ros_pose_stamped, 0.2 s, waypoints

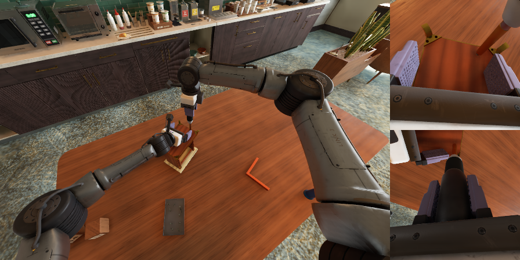R 597 -203 353, 0 2 -100, 73 -69 -1, 34. L 616 -150 212, 50 -74 -45, -83 -56 0, 94. Base. Head -27 54. Camera 226 -34 763, 53 -27 -81, -45 -89 0
right_pose: {position: {x: 0.5970, y: -0.2034, z: 0.3530}, orientation: {x: -0.918, y: -0.396, z: -0.005, w: 0.006}}
right_gripper: {position: 0.0345}
left_pose: {position: {x: 0.6159, y: -0.1503, z: 0.2123}, orientation: {x: 0.753, y: -0.399, z: 0.463, w: 0.246}}
left_gripper: {position: 0.0940}
base: {forward: 0.0000, left: 0.0000, turn_left: 0.000}
head: {pan: -0.471, tilt: 0.942}

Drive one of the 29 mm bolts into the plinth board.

right_pose: {position: {x: 0.5960, y: -0.2029, z: 0.3450}, orientation: {x: -0.918, y: -0.396, z: -0.006, w: 0.004}}
right_gripper: {position: 0.0000}
left_pose: {position: {x: 0.6142, y: -0.1497, z: 0.2096}, orientation: {x: 0.754, y: -0.399, z: 0.461, w: 0.245}}
base: {forward: 0.0001, left: 0.0000, turn_left: 0.000}
head: {pan: -0.473, tilt: 0.941}
